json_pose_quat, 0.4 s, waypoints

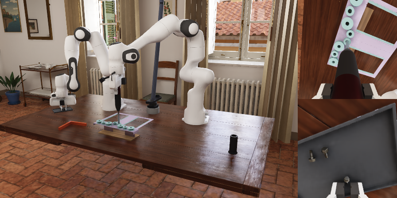R 277 -666 17, 0 0 -100, -58 81 0, 8. L 500 19 286, 0 0 -100, -95 -30 0, 37. Camera 1797 916 669, -85 -45 -27, -46 89 -1
{"right": {"position": [0.277, -0.666, 0.017], "rotation": [0.000, 0.305, -0.952, -0.002], "gripper": 0.008}, "left": {"position": [0.500, 0.019, 0.286], "rotation": [0.000, -0.807, 0.591, -0.002], "gripper": 0.037}}

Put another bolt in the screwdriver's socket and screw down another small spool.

{"right": {"position": [0.277, -0.666, 0.016], "rotation": [0.000, 0.305, -0.952, -0.001], "gripper": 0.009}, "left": {"position": [0.500, 0.019, 0.282], "rotation": [0.000, -0.807, 0.590, -0.002], "gripper": 0.027}}
